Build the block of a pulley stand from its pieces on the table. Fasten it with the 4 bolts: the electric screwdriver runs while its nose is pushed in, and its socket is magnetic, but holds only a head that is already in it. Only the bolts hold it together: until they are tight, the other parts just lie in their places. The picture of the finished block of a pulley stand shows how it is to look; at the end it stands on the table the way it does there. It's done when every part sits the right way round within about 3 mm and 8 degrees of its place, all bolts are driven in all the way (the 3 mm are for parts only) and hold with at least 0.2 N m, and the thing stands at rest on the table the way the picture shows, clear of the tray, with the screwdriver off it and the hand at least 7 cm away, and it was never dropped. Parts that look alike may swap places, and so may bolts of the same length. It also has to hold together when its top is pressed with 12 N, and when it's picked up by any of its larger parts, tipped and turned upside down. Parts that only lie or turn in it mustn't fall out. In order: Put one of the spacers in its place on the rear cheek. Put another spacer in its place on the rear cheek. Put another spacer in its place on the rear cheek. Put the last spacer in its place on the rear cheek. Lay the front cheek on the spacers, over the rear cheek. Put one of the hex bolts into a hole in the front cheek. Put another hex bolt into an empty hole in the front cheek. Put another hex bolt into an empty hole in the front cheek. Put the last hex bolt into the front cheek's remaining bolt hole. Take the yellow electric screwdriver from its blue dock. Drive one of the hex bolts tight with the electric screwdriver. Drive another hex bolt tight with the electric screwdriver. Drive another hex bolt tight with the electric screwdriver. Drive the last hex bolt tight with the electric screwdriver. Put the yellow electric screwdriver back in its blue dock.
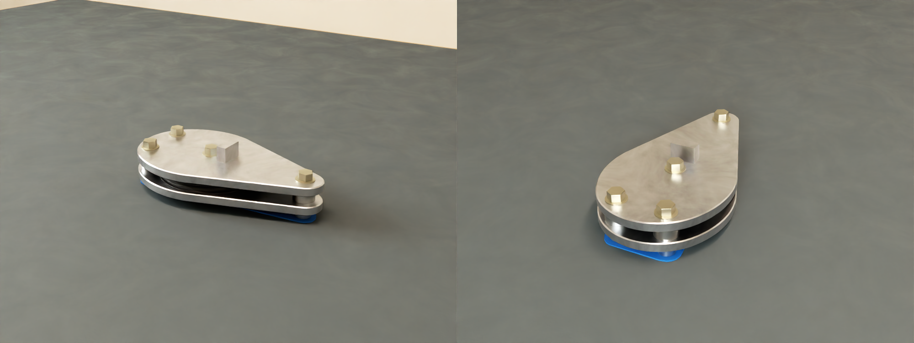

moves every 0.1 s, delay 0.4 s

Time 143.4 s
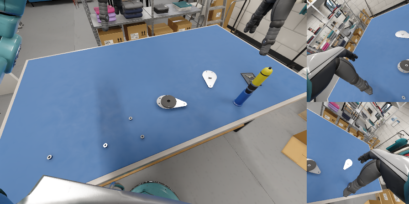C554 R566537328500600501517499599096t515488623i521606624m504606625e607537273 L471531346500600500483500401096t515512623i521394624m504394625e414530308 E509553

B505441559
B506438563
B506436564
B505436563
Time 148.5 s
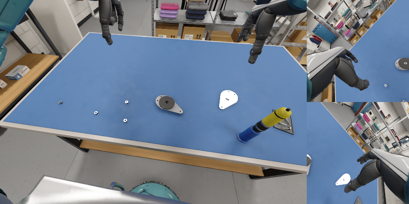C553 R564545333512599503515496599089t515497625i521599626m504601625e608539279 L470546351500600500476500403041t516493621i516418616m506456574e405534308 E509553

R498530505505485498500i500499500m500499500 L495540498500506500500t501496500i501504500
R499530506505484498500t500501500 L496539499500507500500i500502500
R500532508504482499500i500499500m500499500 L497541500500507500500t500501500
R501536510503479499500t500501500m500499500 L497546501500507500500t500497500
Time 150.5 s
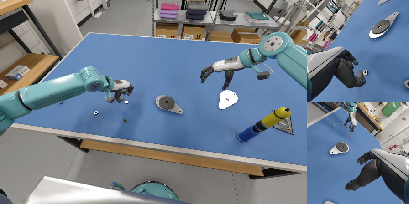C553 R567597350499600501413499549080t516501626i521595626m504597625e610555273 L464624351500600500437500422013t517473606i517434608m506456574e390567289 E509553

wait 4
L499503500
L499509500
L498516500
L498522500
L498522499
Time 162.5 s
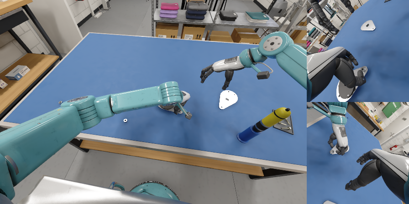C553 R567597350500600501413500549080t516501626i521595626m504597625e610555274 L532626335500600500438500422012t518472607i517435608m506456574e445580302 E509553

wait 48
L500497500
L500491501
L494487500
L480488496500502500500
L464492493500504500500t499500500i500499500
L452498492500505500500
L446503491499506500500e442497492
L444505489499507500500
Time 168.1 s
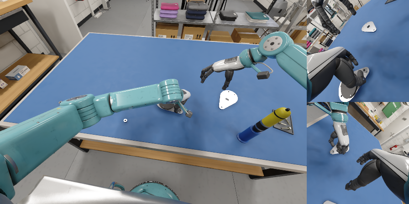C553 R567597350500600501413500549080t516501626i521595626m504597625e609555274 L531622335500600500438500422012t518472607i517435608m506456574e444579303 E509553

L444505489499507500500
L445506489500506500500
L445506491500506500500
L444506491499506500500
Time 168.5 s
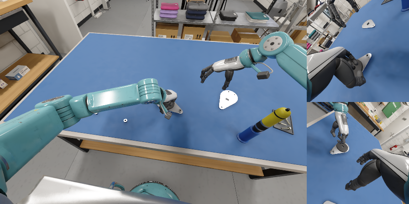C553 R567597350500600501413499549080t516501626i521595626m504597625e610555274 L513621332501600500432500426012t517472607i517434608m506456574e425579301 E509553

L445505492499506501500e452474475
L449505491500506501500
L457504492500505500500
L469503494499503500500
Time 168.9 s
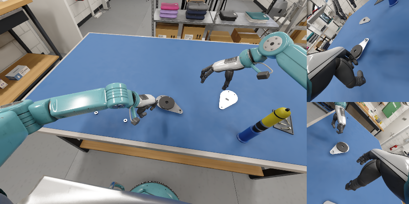C553 R567597350500600501413499549080t516501626i521595626m504597625e610555274 L490623328501600500426501433012t517472607i517434608m506456574e401575293 E509553

L482502497499502500500
L493501499
L498500500
hold
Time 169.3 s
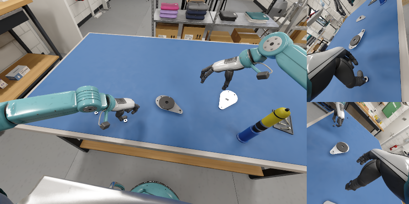C553 R567597351500600501413499549080t516501626i521595626m504597625e609555274 L469625324501600500421501439012t517472607i517434608m506456574e383566282 E509553

hold
hold
hold
L500502500
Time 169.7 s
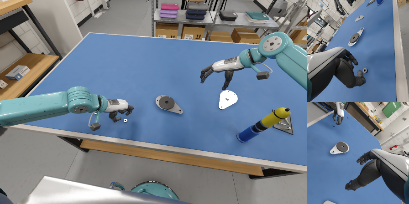C553 R567598351500600501413500549080t516501626i521595626m504597625e609555274 L464626323501600500419500441012t517472607i517434608m506456574e380563280 E509553

L500507500
L501513499
L502517499
L501518499
L500515499
L500511499
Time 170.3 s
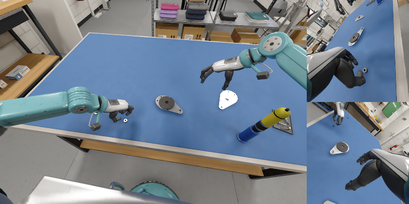C553 R567597351500600501413500549080t516501626i521595626m504597625e609555274 L464627323501600500420500441012t517472607i517434608m506456574e380563280 E509553

L500509500
L501507501
hold
L500503500t500501500
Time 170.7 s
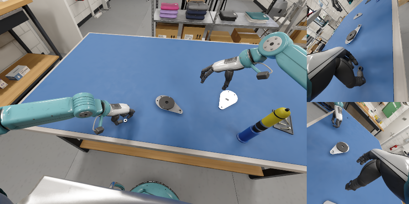C553 R567597351500600501413500549080t516501626i521595626m504597625e609555274 L465633323501600499420500441012t517472607i517434608m506456574e382566279 E509553

Lt501499500i500500501
Lt500499500
Lt500497499i500502499m500500499
Lt500495499i500504499m500500497
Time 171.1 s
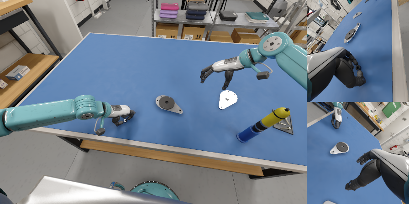C553 R562595351500600501413500548080t516501626i521595626m504597625e605553275 L461634324501600500420500440012t517472606i518434607m506456574e378566280 E509553

R500500500 Lt501494498i501505498
Lm500500497
Lm500500497
Lt500498500i500502500m500500497
Lt500498500i500503500m500500497
Lt500497500m500500497
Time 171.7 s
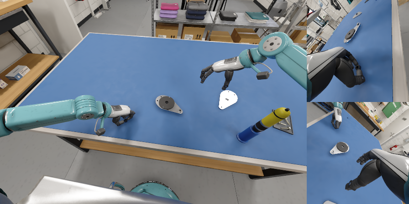C553 R567597350500600501413500549080t516501626i521595626m504597625e609555274 L465636323501600500420501441006t518468605i518438606m506456571e382568279 E509553

Li500504500m500500497
Lt500496499m500500497
hold
Li501504499m500499498
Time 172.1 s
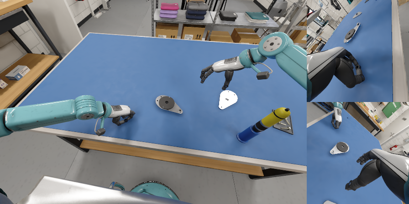C553 R567597350500600501413500549080t516501626i521595626m504597625e609555274 L465636323501600500420501441004t518466605i518439606m507456567e382568279 E509553

hold
hold
hold
hold
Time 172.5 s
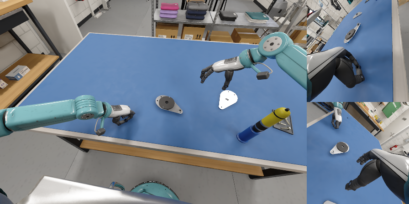C553 R567598350500600501413500549080t516501626i521595626m504597625e609555274 L465636323501600500420501441004t518466605i518439607m507456564e382568279 E509553

hold
hold
hold
hold
L499501499
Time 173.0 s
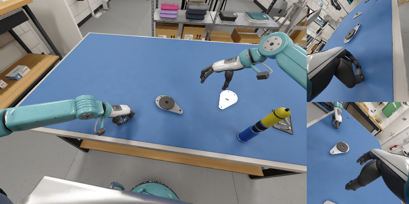C553 R567597350500600501413500549080t516501626i521595626m504597625e609555274 L465636323501600500420501441004t518466605i518439607m507455563e382568279 E509553

L499499499
L500495499
L500491500i501505498
L501485501t501496499
L502479502i500505498
L509480508
L518486515
L529492524t500495498
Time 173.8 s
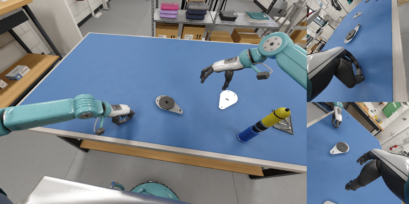C553 R567597350500600501413500549080t516501626i521595626m504597625e609555274 L465634323501600500420500441004t517466606i519439607m507455563e382567279 E509553

L538496531e535512532
L543497535
L543497535
L542497534
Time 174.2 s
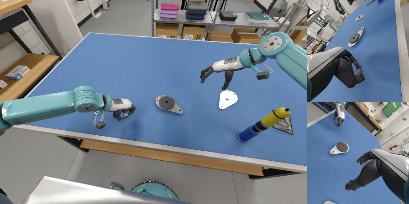C553 R567597351500600501413500549080t516501626i521595626m504597625e610555274 L469627326501600500420500441004t518466606i518440607m507455563e384566283 E509553

L542497533
L541497532
L540498532
L533501527
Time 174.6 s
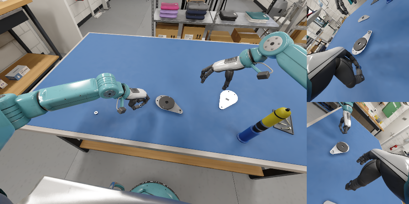C553 R567597350500600501413500549080t516501626i521595626m504597625e610555273 L485625340501600499419500441004t517466606i518440607m507455563e400570296 E509553

L523506519
L513510510
L506513504
L502511500
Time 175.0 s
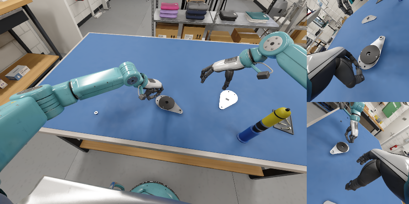C553 R567597350500600501413500549080t516501626i521595626m504597625e610555274 L503624353500600499419500441004t517466606i518440607m507455563e420571305 E509553

L500506499
hold
hold
hold
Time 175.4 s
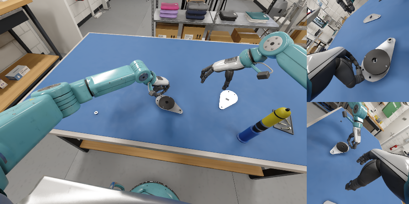C553 R567597350500600501413500549080t516501626i521595626m504597625e610555274 L510627359501600499419500441004t517466606i518440607m507455563e429572307 E509553

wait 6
L500502500
L500504500
L501507500
L501508500
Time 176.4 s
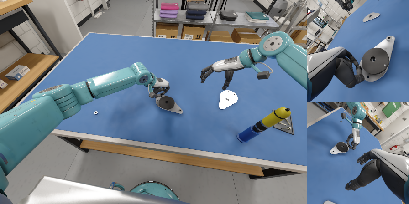C553 R567597350500600501413500549080t516501626i521595626m504597625e610555274 L510629358501600500420500441004t517466606i518440607m507455563e429573306 E509553

L501506499
hold
L500501500
hold
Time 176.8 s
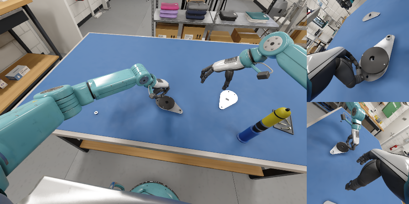C553 R567597350500600501413500549080t516501626i521595626m504597625e610555274 L510631358501600500420500441004t517466606i518440607m507455563e430573306 E509553

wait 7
L499500500
hold
hold
hold
hold
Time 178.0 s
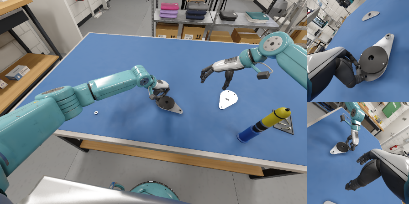C553 R567597350500600501413500549080t516501626i521595626m504597625e610555274 L510632358501600500420500441004t517466606i518440607m507455563e430574306 E509553

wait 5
Lt501496498i501504498
Lt500498499i500502499
Lt500501500i500499500
Lt500501500
Lt500502501i500498500
Lt500503501i500498500
Lt500503500i500497500
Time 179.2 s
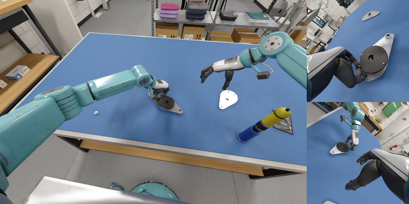C553 R567597350500600501413500549080t516501626i521595626m504597625e610555274 L510632358501600500420500441004t518466606i518439607m507455563e430574306 E509553

Lt500503500
hold
L500499500
L500496500
L500492500m500501502
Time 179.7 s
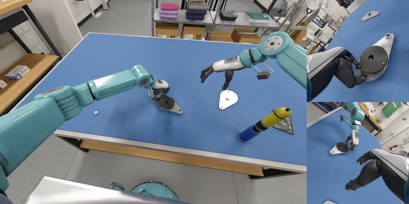C553 R567597350500600501413500549080t516501626i521595626m504597625e610555274 L510632358501600500420500441010t517470606i518436607m507455563e430574306 E509553

L499488500m500501506e497492504
L499488500m500502507
L500489500m500501507
L501494499m500500505
L500497500m500499504
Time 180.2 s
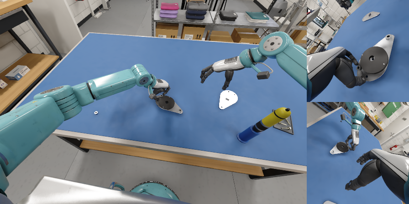C553 R567597350500600501413500549080t516501626i521595626m504597625e610555274 L510630358501600500420500441011t517471606i518435607m507456563e429574306 E509553

hold
hold
hold
hold
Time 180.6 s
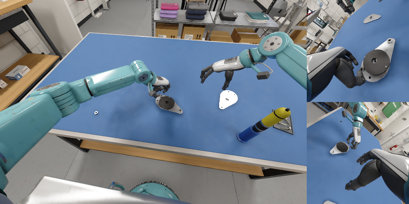C553 R567597350500600501413500549080t516501626i521595626m504597625e610555274 L510626358501600500420500441010t517471606i518435607m507457571e428571307 E509553

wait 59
L500498500
L500492500
L495488499501499498500
L483489496503499492500
L467495493506498486500i499499501
L454505490509498481500
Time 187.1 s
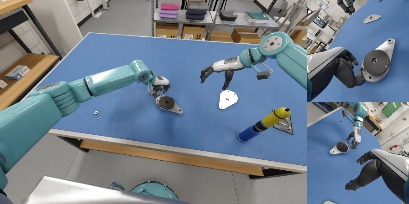C553 R567597350500600501413500549080t516501626i521595626m504597625e610555274 L509625358501600500420500441011t517471606i518435607m507456574e428571307 E509553

L446511488509496479500t500501500
L444511485508492481500
L446509483507488486500
L449510480504485491500
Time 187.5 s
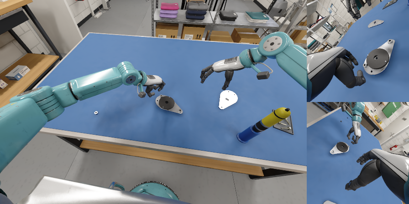C553 R567597350500600501413499549080t516501626i521595626m504597625e609555274 L501622357514599506422515439011t517471606i518434608m507456574e417572303 E509553

L450510479502482496500
L450508479499480500500
L450505480496478503500
L449502482493478506500
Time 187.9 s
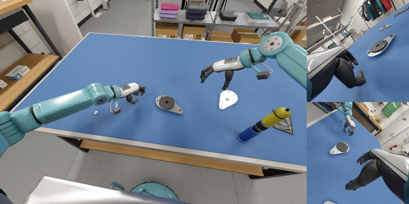C553 R567597350500600501413499549080t516501626i521595626m504597625e610555274 L479625351535591520437539433012t517472606i517434608m507456574e393577284 E509553

L449500484491479509500
L449498486488480511500
L450497489485483511500
L452497491483486510500
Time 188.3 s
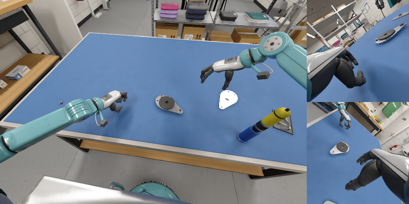C553 R567597350500600501413499549080t516501626i521595626m504597625e610555274 L459628343528592527458537417012t517472606i517434608m507456574e383582263 E509553

L459497494484490508500
L472497496488494506500
L483498498493496504500
hold
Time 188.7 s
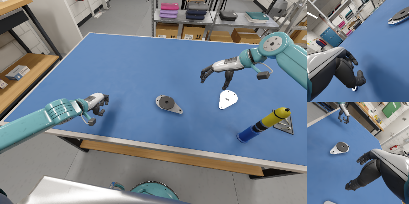C553 R567597350500600501413499549080t516501626i521595626m504597625e610555274 L437627337509599514477516404012t517472606i517434608m507456574e376575256 E509553

hold
hold
hold
hold
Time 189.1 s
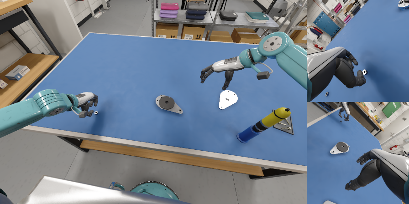C553 R567597350500600501413500549080t516501626i521595626m504597625e610555274 L426626335501600500485500401012t517472606i517434608m507456574e372566258 E509553

hold
L500502500
L501506500
L501512499499501500500
L502516498
L502517498
L501514498
